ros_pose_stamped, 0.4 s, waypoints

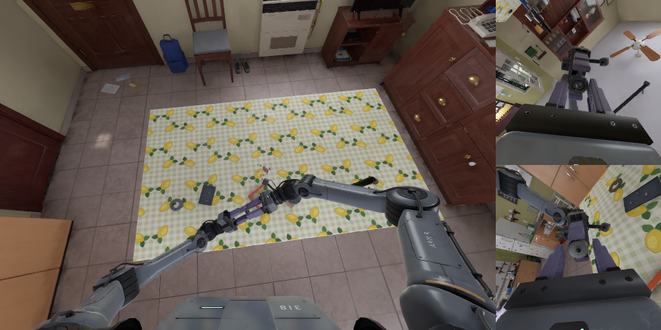R 291 -6 219, -39 86 -34, 74 7 -66, 53. L 285 9 211, 39 -85 36, 54 52 66, 37. Base. Head 0 69. Camera 216 0 980, 36 0 -93, 0 -100 0
right_pose: {position: {x: 0.2914, y: -0.0063, z: 0.2185}, orientation: {x: -0.675, y: -0.465, z: -0.103, w: 0.563}}
right_gripper: {position: 0.0527}
left_pose: {position: {x: 0.2853, y: 0.0092, z: 0.2113}, orientation: {x: 0.467, y: 0.323, z: -0.147, w: 0.810}}
left_gripper: {position: 0.0372}
base: {forward: 0.0000, left: 0.0000, turn_left: 0.000}
head: {pan: 0.000, tilt: 1.200}

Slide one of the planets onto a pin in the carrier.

right_pose: {position: {x: 0.2918, y: -0.0068, z: 0.2189}, orientation: {x: -0.675, y: -0.465, z: -0.103, w: 0.563}}
right_gripper: {position: 0.0275}
left_pose: {position: {x: 0.2853, y: 0.0091, z: 0.2114}, orientation: {x: 0.467, y: 0.323, z: -0.147, w: 0.810}}
left_gripper: {position: 0.0005}
head: {pan: -0.002, tilt: 1.200}
